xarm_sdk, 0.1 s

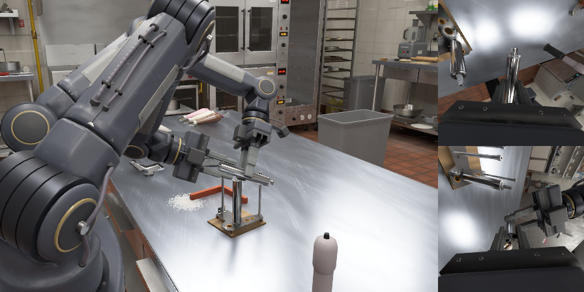R 463 61 212, 89 -23 -39, 44 22 87, 24. L 503 51 196, -45 -45 -77, 0 -86 51, 24. Base. Camera 68 -685 529, 42 86 -30, 90 -44 0
right.set_servo_cartesian([463.2, 60.8, 211.7, 114.0, 17.2, 83.1])
right.set_gripper_position(184)
left.set_servo_cartesian([502.9, 51.3, 195.5, 146.3, 22.8, -14.8])
left.set_gripper_position(184)
base.move(0.0, 0.0, 0.0)

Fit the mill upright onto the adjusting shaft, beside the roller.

right.set_servo_cartesian([463.8, 60.6, 211.7, 114.0, 17.2, 83.1])
right.set_gripper_position(1)
left.set_servo_cartesian([502.6, 51.6, 195.8, 146.3, 22.8, -14.8])
left.set_gripper_position(323)
